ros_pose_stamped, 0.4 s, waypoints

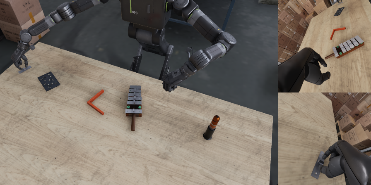R 508 -685 24, 0 0 -100, 94 -35 0, 9, tips 15 30 124, 15 64 125, 6 44 74, -10 40 66, -21 39 60. L 474 331 248, -1 0 -100, -50 86 0, 6, tips 15 -31 124, 15 -63 126, 7 -43 74, -10 -41 66, -22 -39 59. Base. Camera 1193 473 1083, -58 -25 -77, -40 91 1
right_pose: {position: {x: 0.5083, y: -0.6851, z: 0.0240}, orientation: {x: 0.822, y: 0.569, z: 0.001, w: 0.002}}
right_gripper: {position: 0.0090}
right_thumb: {thumb_x: 0.0148, thumb_y: 0.0300, thumb_z: 0.1241}
right_index: {index_x: 0.0155, index_y: 0.0642, index_z: 0.1255}
right_middle: {middle_x: 0.0063, middle_y: 0.0438, middle_z: 0.0739}
right_ring: {ring_x: -0.0099, ring_y: 0.0403, ring_z: 0.0657}
right_little: {little_x: -0.0214, little_y: 0.0391, little_z: 0.0598}
left_pose: {position: {x: 0.4737, y: 0.3311, z: 0.2478}, orientation: {x: 0.260, y: -0.966, z: 0.000, w: 0.003}}
left_gripper: {position: 0.0065}
left_thumb: {thumb_x: 0.0150, thumb_y: -0.0313, thumb_z: 0.1243}
left_index: {index_x: 0.0154, index_y: -0.0627, index_z: 0.1256}
left_middle: {middle_x: 0.0066, middle_y: -0.0430, middle_z: 0.0736}
left_ring: {ring_x: -0.0102, ring_y: -0.0405, ring_z: 0.0655}
left_little: {little_x: -0.0216, little_y: -0.0391, little_z: 0.0592}
base: {forward: 0.0000, left: 0.0000, turn_left: 0.000}

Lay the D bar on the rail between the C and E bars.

right_pose: {position: {x: 0.5092, y: -0.6852, z: 0.0166}, orientation: {x: 0.822, y: 0.569, z: 0.001, w: 0.002}}
right_gripper: {position: 0.0096}
right_thumb: {thumb_x: 0.0147, thumb_y: 0.0300, thumb_z: 0.1241}
right_index: {index_x: 0.0155, index_y: 0.0643, index_z: 0.1255}
right_middle: {middle_x: 0.0063, middle_y: 0.0437, middle_z: 0.0738}
right_ring: {ring_x: -0.0099, ring_y: 0.0401, ring_z: 0.0657}
right_little: {little_x: -0.0213, little_y: 0.0391, little_z: 0.0599}
left_pose: {position: {x: 0.4739, y: 0.3312, z: 0.2478}, orientation: {x: 0.260, y: -0.966, z: 0.001, w: 0.003}}
left_thumb: {thumb_x: 0.0151, thumb_y: -0.0311, thumb_z: 0.1243}
left_index: {index_x: 0.0154, index_y: -0.0623, index_z: 0.1257}
left_middle: {middle_x: 0.0066, middle_y: -0.0426, middle_z: 0.0734}
left_ring: {ring_x: -0.0102, ring_y: -0.0406, ring_z: 0.0656}
left_little: {little_x: -0.0214, little_y: -0.0395, little_z: 0.0585}
base: {forward: 0.0000, left: -0.0001, turn_left: 0.000}
